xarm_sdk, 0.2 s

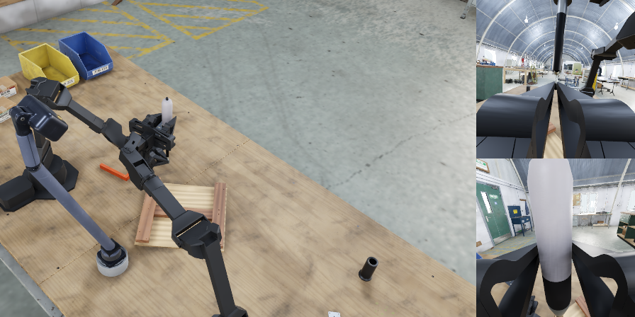R 290 41 445, 98 22 -1, 22 -98 1, 32. L 275 39 267, 9 -97 22, -100 -8 4, 2. Camera -453 -778 1339, 59 43 -69, 66 -74 10
right.set_servo_cartesian([290.2, 40.8, 445.0, 147.5, -89.4, 45.2])
right.set_gripper_position(415)
left.set_servo_cartesian([275.4, 39.4, 267.5, 9.9, -77.1, 84.9])
left.set_gripper_position(23)

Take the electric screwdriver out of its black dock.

right.set_servo_cartesian([290.1, 41.1, 445.1, 149.1, -89.4, 43.6])
right.set_gripper_position(286)
left.set_servo_cartesian([275.1, 41.3, 268.1, 15.8, -82.3, 78.8])
left.set_gripper_position(0)
